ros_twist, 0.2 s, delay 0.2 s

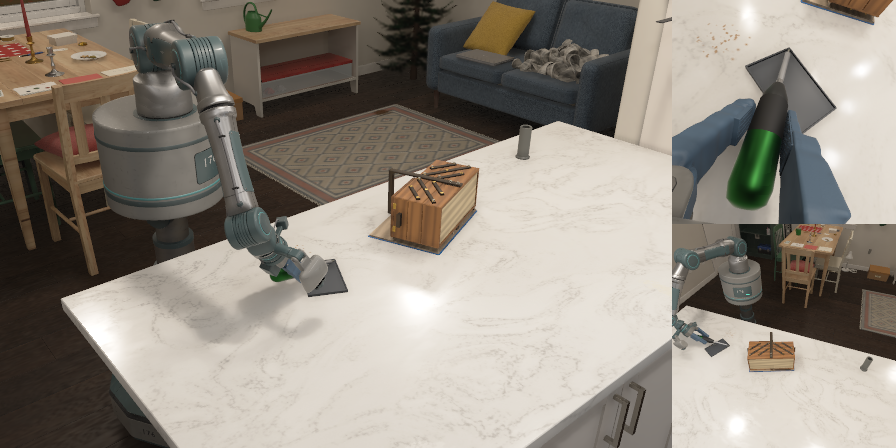R 554 -297 809, 17 61 -77, 96 -27 0, 36. Base. Camera 1124 -1556 1674, -31 83 -47, 94 35 -1

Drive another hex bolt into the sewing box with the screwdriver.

twist: {linear: {x: 0.000, y: 0.000, z: -0.003}, angular: {x: 0.00, y: 0.00, z: 0.00}}
gripper: {position: 0.000}
cmd_vel: {linear: {x: 0.000, y: 0.000}, angular: {z: 0.00}}
